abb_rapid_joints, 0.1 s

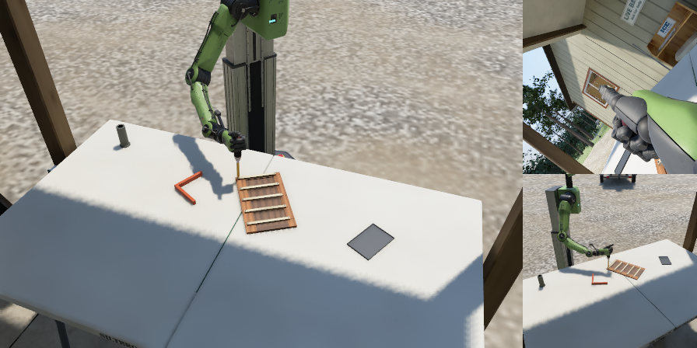R joints -4 37 72 35 127, 536 -373 216, 66 74 13, 73 -67 11, 0, tips 66 95 80, 22 34 64, 5 31 58, -11 29 56. Torso joints 763. Base. Camera 1699 -1058 1197, -65 40 -65, 53 85 -1
MoveAbsJ [-4.3,37.5,72.3,35.1,127.5], vmax, fine, tool0;
g_MoveTo 0.0;
Set_thumb [66.2,95.1,79.8];
Set_index [22.2,34.2,63.8];
Set_middle [4.9,30.8,58.2];
Set_ring [-11.1,29.2,55.8];
Set_torso [763.3];
Set_base [0.0,0.0,0.0];

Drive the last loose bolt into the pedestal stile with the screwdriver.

MoveAbsJ [-4.3,37.4,72.1,35.4,127.4], vmax, fine, tool0;
Set_thumb [64.4,96.0,80.1];
Set_index [22.1,36.8,59.8];
Set_middle [4.9,36.1,56.6];
Set_ring [-11.2,32.3,51.4];
